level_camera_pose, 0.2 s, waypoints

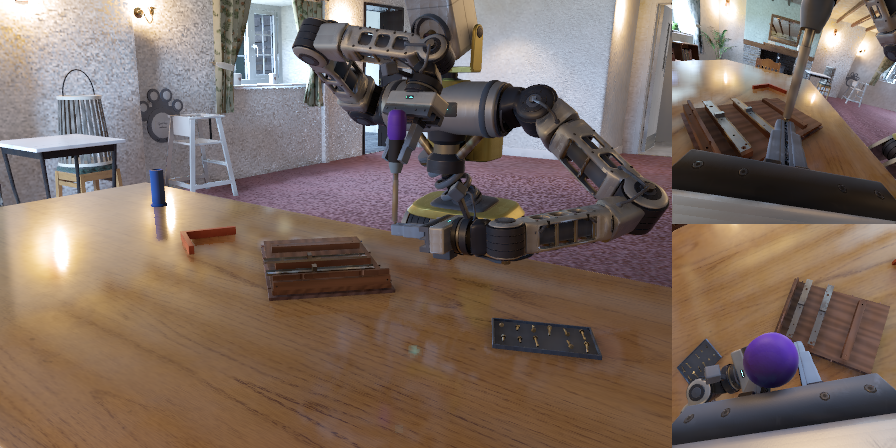R 111 152 1059, -38 87 -33, -67 0 75, 29. L 120 293 1053, -79 8 60, 60 0 80, 2. Base. Camera 1151, 0 26 97, 100 0 0
R528538515462587467433500575029 L530573513421508560560500580002 B500500500

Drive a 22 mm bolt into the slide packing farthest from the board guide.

R528538515462586467434500575000 L530572513421508560560500580000
